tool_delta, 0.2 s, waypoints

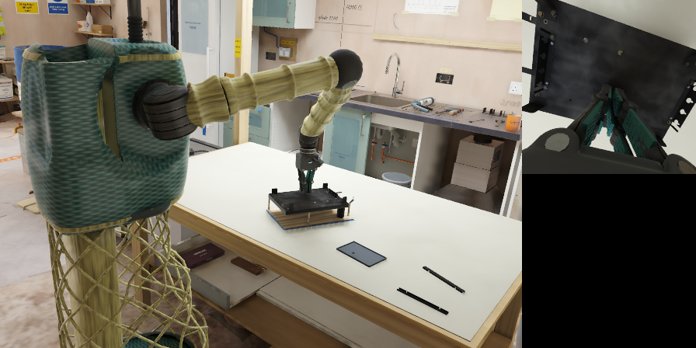R 211 688 1766, 2 100 -3, -93 0 -37, 6. Base. Camera 800, 1 34 94, 100 -4 0

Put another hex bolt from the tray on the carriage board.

R494500505500500500497
